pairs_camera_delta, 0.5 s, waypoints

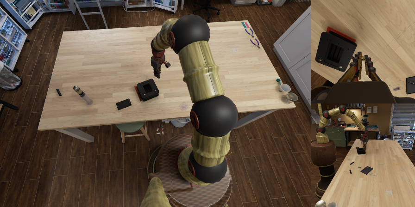R 18 -214 1030, 1 42 91, 62 -72 32, 8. Base. Camera 965, 0 -42 -91

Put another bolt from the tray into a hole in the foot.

position x=-74 y=+19 z=-7 rotation rx=-0.2 ry=-17.9 rz=-38.5 grip=-3
